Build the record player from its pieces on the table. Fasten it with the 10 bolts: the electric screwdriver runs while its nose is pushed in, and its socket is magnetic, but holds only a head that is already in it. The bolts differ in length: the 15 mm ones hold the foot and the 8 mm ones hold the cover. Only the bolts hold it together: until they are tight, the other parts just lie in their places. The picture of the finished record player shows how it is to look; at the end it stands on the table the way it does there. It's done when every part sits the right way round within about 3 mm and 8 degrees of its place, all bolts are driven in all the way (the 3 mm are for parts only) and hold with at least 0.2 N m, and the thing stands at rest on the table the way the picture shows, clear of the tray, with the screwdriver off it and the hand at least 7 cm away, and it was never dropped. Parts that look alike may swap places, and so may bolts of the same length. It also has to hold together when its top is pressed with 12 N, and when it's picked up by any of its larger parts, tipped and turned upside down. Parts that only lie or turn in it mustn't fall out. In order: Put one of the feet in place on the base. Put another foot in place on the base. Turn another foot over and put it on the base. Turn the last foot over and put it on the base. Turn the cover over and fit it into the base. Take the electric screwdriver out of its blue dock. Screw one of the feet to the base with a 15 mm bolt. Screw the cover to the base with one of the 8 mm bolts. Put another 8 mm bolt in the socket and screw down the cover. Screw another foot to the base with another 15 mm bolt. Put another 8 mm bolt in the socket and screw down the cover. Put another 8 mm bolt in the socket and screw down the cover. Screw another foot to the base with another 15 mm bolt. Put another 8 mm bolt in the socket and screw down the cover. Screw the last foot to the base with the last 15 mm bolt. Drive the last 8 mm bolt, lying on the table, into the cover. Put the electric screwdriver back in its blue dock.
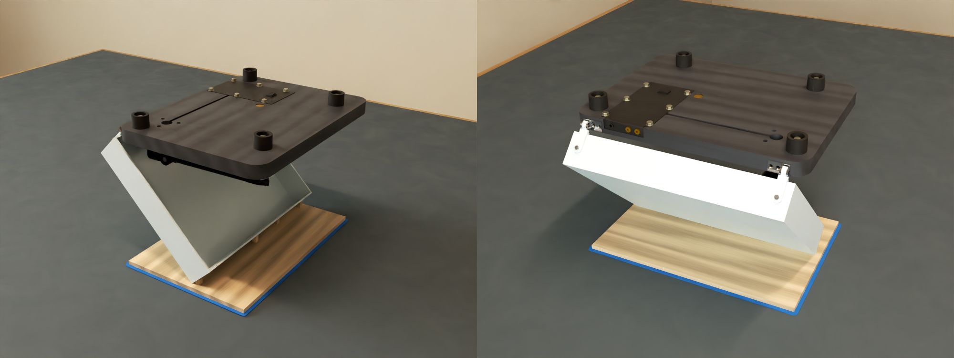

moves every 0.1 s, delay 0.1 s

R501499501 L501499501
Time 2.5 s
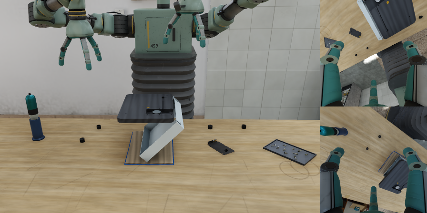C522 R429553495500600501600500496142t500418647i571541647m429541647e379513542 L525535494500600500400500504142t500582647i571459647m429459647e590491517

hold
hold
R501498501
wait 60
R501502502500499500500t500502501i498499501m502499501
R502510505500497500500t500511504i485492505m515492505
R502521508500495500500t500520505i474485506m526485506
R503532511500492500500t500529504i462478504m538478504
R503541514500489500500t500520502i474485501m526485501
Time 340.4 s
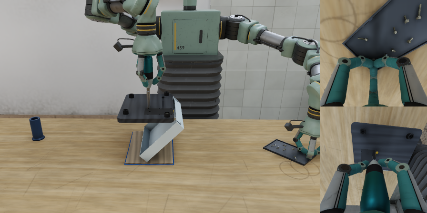C522 R490563463502600501544498590023t500481646i521508646m487511646e443507517 L628629454500600499446501584000t500509631i507496631m494496630e645551521

R497500501t501525485 L499495502
R498500500t501525485 L500492501
Rt501525485i467482475 L500490501
Rt501525485 L500490501
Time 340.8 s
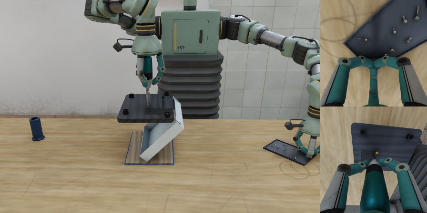C522 R490563463502600501544498590023t500481646i521509646m487512646e443507517 L628628454500600499446500584000t500509631i507496631m493496630e645550521

R500500501t501525485i467482476 L499490502
R500500502t501525485 L499491501
Rt501525486
Rt501525486
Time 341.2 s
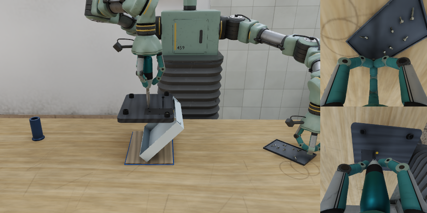C522 R490563463502600501544498590023t500481646i521508646m487512646e443507517 L628625454500600499446500584000t500509631i507496631m493496630e646549521

Rt501525485i466482475
Rt501525485
Rt501525486i467482476
Rt501525485
Rt501525486
Rt501525485
Rt501525486m528482478
Rt501525486
Rt501525486
Rt501525485
Rt501525485
Rt501525486
Rt501525486
Rt501525486
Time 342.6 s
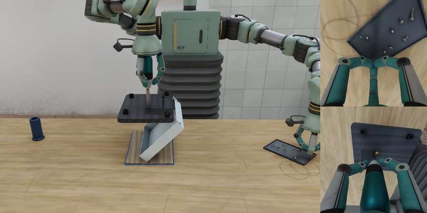C522 R490563463502600501544498590023t500481646i521508646m487512646e443507517 L628625454500600499446500584000t500509631i507496631m493496630e646549521

Rt501525486
Rt501525486
Rt501525486
Rt501525486
Rt501525486
Rt501525486
Rt501525486
Rt501525486
Rt501525486
Rt501525485
Rt501525485m527482478
Rt501525485
Rt501525485
Rt501525485i466482475
R500501501t501525485
R500503501t501525485
R500505501t501525485i467482476
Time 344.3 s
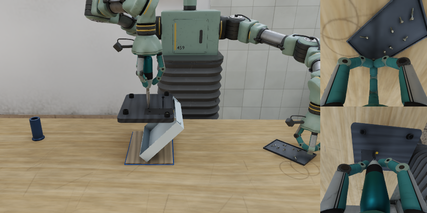C522 R490563463502600501544498590023t500481646i521509646m487511646e443508517 L628625454500600499446500584000t500509631i507496631m493496630e646549521

R499505502t501525485
R499505502t501525485
Rt501525485i466482475
Rt501525485
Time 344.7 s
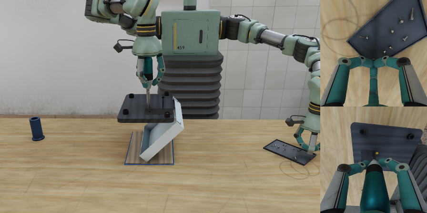C522 R490564463502600501544499590023t500481646i521508646m487511646e443508516 L628625454500600499446500584000t500509631i507496631m493496630e646549521

R499504501t501525485
Rt501525485
Rt501525485
R499504500t501525485i467482476
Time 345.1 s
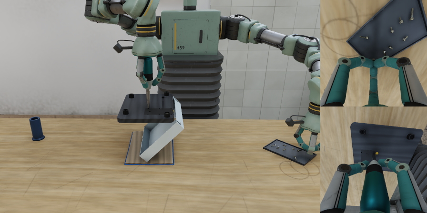C522 R490564463502600501544499590023t500481646i521509646m487511646e443508516 L628625454500600499446500584000t500509631i507496631m493496630e646549521

Rt501525485
R500505501t501525485
Rt501525485
R500505502t501525485
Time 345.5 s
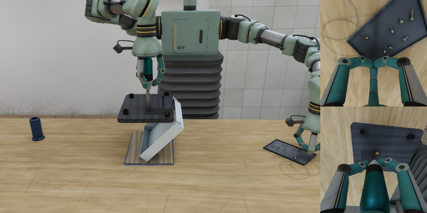C522 R490564463502600501544498590023t500481646i521508646m488512646e443508516 L628625454500600499446500584000t500509631i507496631m493496630e646549521

R499506502t501525485
Rt501525485
R498507501t501525486
Rt501525485
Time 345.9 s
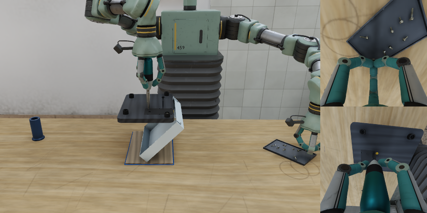C522 R490564463501600501544499590023t500481646i521508646m488512646e443508516 L628625454500600499446500584000t500509631i507496631m493496630e646549521

R499508501t501525485
Rt501525486
R499509501t501525486
Rt501525486
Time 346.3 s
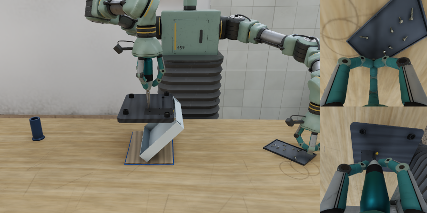C522 R490564463502600501544499590023t500481646i521508646m488512646e443509516 L628625454500600499446500584000t500509631i507496631m493496630e645549521

R499510501t501525486
Rt500526485i467484477m528480476
R499511501
hold
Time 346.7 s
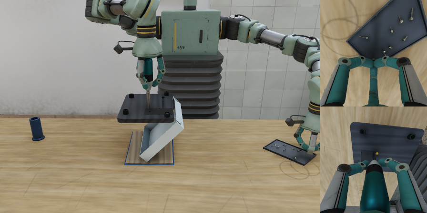C522 R490565463501600501544499590023t500481646i521508646m488511646e443509516 L628625454500600499446500584000t500509631i507496631m493496630e645549521

hold
hold
hold
Rt500525485
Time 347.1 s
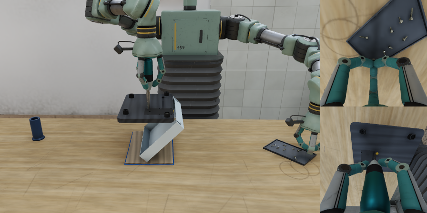C522 R491565463502600500543499590024t500481646i524504646m491515645e443509516 L628625454500600499446500584000t500509631i507496631m493496630e645549521

L499498501
Rm524477477
R498511501
hold
